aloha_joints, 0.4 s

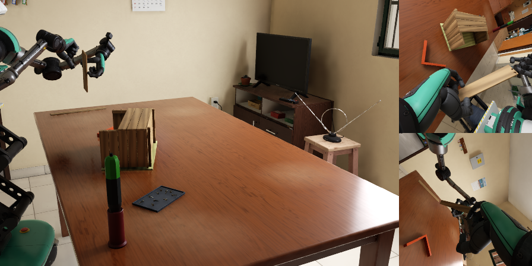R joints 61 55 -36 124 109 -53 -51, 427 -34 354, 40 50 -77, -21 86 46, 26, tips 17 19 106, 17 76 107, 6 43 74, -10 41 66, -21 39 60. L joints 55 45 -27 88 117 -105 52, 431 165 292, -78 -60 -17, -53 50 69, 16, tips 16 -26 107, 17 -68 107, 6 -45 63, -10 -43 56, -22 -42 51. Torso joints 234. Base. Camera 765 -1743 582, 10 95 -30, 99 -10 0
[0.965, 0.787, -0.475, 1.531, 2.039, -1.833, 0.907, 0.16, 0.016, -0.026, 0.107, 0.017, -0.068, 0.107, 0.006, -0.045, 0.063, -0.010, -0.043, 0.056, -0.022, -0.042, 0.051, 1.071, 0.961, -0.626, 2.169, 1.901, -0.924, -0.885, 0.27, 0.017, 0.019, 0.106, 0.017, 0.076, 0.107, 0.006, 0.043, 0.074, -0.010, 0.041, 0.066, -0.021, 0.039, 0.060, 0.234, 0.000, 0.000, 0.000]

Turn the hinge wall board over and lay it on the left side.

[1.004, 0.616, -0.530, 1.400, 2.131, -1.776, 1.138, 0.00, 0.017, -0.035, 0.103, 0.019, -0.060, 0.104, 0.006, -0.045, 0.063, -0.010, -0.043, 0.055, -0.021, -0.042, 0.051, 0.833, 1.042, -0.584, 2.282, 1.814, -0.596, -0.887, 0.27, 0.016, 0.018, 0.106, 0.017, 0.076, 0.107, 0.006, 0.043, 0.073, -0.010, 0.041, 0.065, -0.021, 0.039, 0.059, 0.234, 0.000, 0.000, 0.000]
